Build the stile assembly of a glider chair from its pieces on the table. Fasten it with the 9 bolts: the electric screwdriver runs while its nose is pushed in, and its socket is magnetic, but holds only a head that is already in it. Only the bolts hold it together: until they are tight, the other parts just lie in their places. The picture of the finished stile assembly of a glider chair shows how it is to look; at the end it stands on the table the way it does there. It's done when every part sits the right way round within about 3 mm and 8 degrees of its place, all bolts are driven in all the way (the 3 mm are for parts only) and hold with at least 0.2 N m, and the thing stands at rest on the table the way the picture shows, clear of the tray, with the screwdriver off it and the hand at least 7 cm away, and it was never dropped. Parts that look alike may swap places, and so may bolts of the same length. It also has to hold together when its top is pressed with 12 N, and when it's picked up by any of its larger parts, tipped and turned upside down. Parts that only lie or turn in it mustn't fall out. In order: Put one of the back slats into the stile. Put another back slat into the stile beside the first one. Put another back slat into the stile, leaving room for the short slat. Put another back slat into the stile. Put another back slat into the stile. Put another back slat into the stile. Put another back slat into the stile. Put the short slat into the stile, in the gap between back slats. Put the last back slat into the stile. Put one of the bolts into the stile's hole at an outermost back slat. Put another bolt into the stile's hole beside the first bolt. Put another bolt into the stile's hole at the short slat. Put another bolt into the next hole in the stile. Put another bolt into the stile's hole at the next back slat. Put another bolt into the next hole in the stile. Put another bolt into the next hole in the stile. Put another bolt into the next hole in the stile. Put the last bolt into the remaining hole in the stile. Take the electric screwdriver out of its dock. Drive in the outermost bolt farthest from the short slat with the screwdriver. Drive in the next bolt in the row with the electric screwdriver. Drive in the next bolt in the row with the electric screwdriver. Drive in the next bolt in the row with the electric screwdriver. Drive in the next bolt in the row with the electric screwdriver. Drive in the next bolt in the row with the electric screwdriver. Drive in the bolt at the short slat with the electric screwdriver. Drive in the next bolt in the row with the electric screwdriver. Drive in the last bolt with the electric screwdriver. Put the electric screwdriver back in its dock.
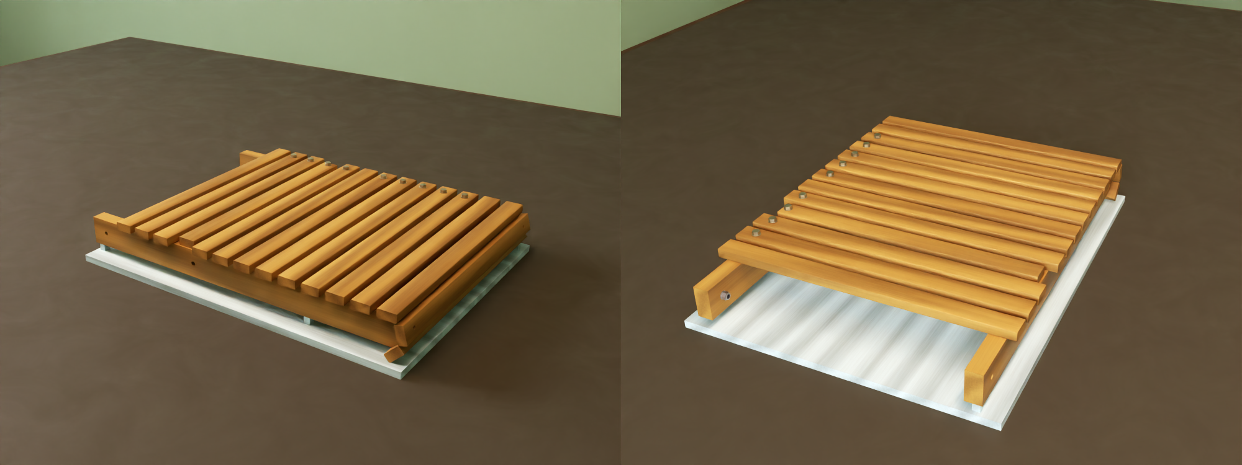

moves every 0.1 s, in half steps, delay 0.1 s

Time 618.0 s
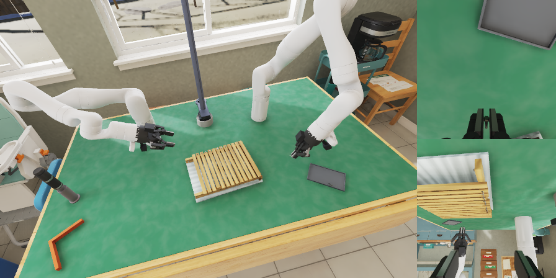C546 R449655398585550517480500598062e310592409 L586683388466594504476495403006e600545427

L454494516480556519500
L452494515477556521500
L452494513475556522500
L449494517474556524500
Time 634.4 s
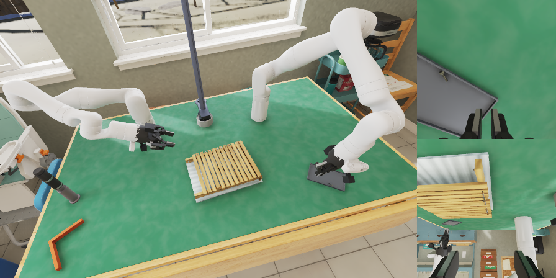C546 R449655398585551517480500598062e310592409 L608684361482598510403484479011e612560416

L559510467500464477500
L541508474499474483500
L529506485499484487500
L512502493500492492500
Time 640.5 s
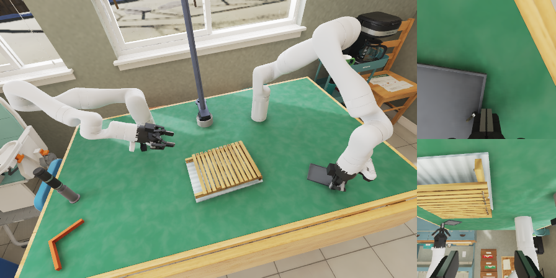C546 R449655398585550517480500598062e310592409 L619695352501600499470500405000e595562404

L504502507
L504500507
L502502507
L500502506
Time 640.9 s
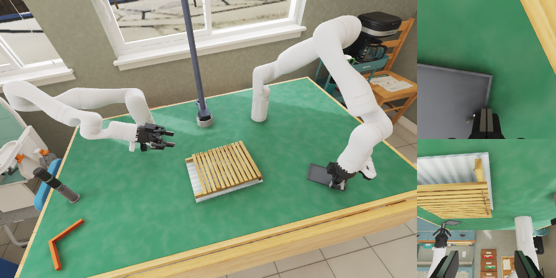C546 R449655398585550517480500598062e310592409 L619695354501600499470500405000e595561405

L500502506
L502502509
L504502509
L504500509
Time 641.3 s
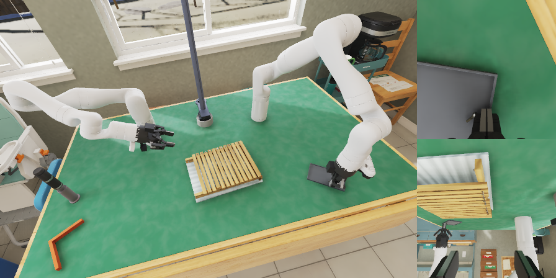C546 R449655398585550517480500598062e310592409 L620695355501600499470499405000e595561406

hold
L503496505
L501486502
L502474501
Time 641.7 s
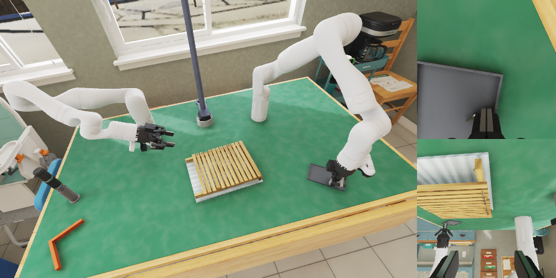C546 R449655398585550517480500598062e310592409 L620695356501600500470500405000e596560406

L499464496
L499462496
L499464496
L501474498
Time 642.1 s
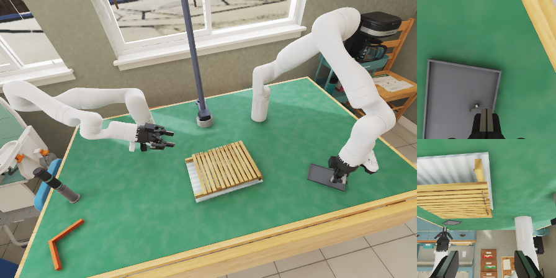C546 R449655398585550517480500598062e310592409 L620689356501600499470500405000e594557409

L498488499
L498494499
hold
hold
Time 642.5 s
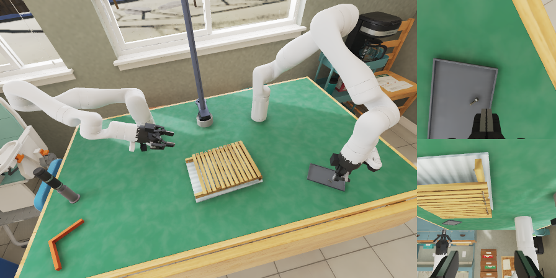C546 R449655398585550517480500598062e310592409 L620685356501600499470500405000e594555410

hold
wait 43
L500500500500500500514
L502500501500504500507
L501500502502512501508
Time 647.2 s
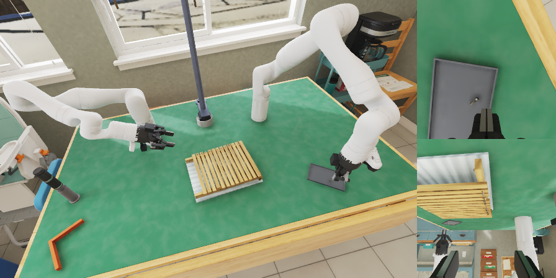C546 R449655398585550517480500598062e310592409 L620685356501600499469500405000e594555410

L503502503502522501500
L501502502501532502506
L503502503503544503500
L505502505505554504500
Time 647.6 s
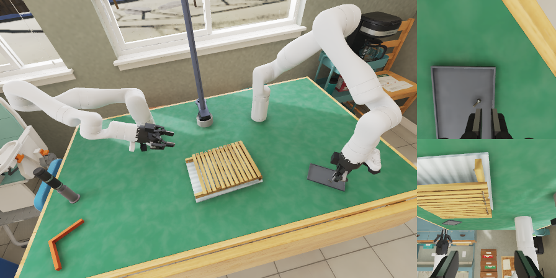C546 R449655398585550517480500598062e310592409 L620685357500600501452501412010e596556411

L504504507505558505500
L504504507505558505500
L503502505503552505500
L501502502503544505504
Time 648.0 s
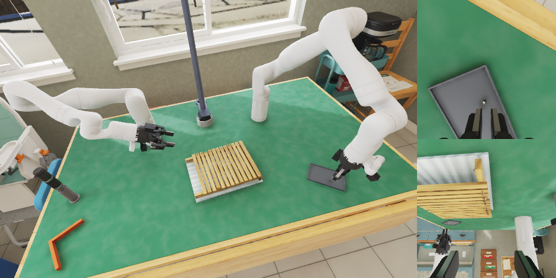C546 R449655398585550517480500598062e310592409 L621686358498600505421501439010e601558411

L503502503503530503500
L501502502501520502500
L499502502501512502500
L502500501500504500497
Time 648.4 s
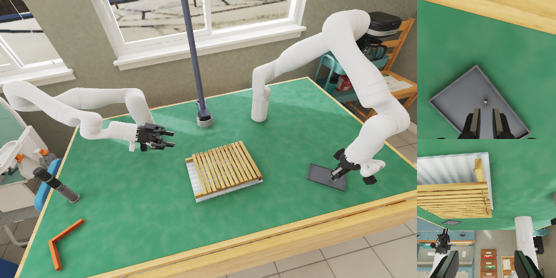C546 R449655398585550517480500598062e310592409 L622686358497600507410500457014e604559411

hold
hold
L502498501500500500507
hold
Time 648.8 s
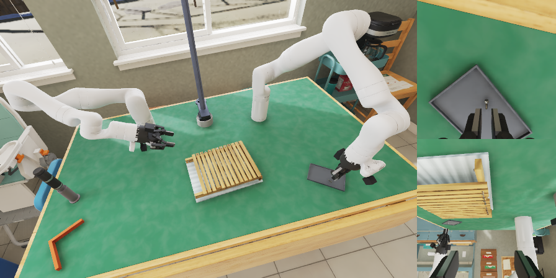C546 R449655398585550517480500598062e310592409 L622686358497600507409500458011e604559411

hold
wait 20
L498502499
L498506501
L499510502
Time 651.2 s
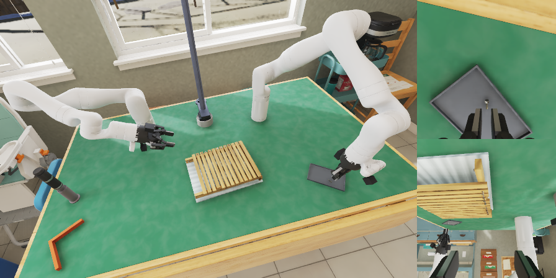C546 R449655398585550517480500598062e310592409 L622686358497600507409500458011e604559411

L501516502
L502522501
L502526501
L502526501
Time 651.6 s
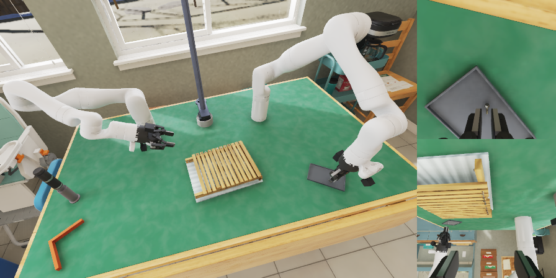C546 R449655398585550517480500598062e310592409 L622690359497600507409500458011e605561410

L499524502
L499520502
L500514500
L501510498
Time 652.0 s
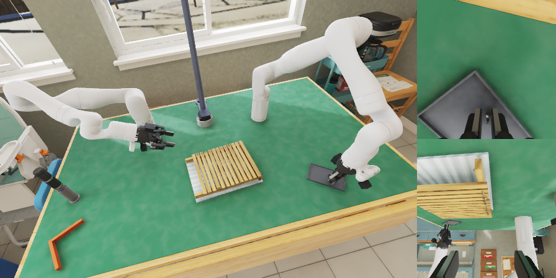C546 R449655398585550517480500598062e310592409 L622694359497600507409500458011e606563408

L500508500
L501506498
hold
L500504500
